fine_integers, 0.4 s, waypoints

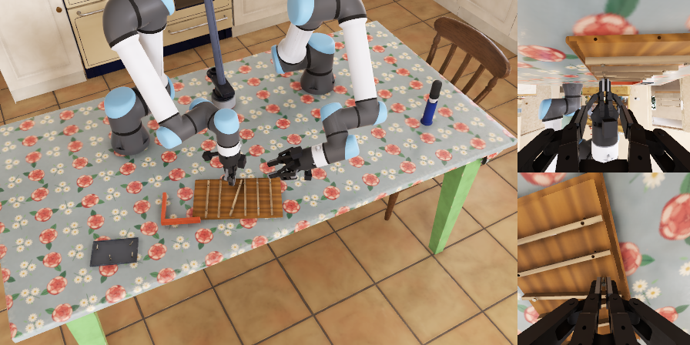R 451 -153 804, 1 1 -100, -77 63 0, 6. L 512 -17 853, -39 -84 -37, 90 -43 1, 48. Camera 1603 -565 2151, -62 28 -73, 42 91 -1
45144,-15281,80406,-13410,28332,37,579,51157,-1672,85262,18585,11747,-12489,4779

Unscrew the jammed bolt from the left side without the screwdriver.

45128,-15258,80308,-23538,20769,41,1,51151,-1680,85268,18586,11736,-12502,4779
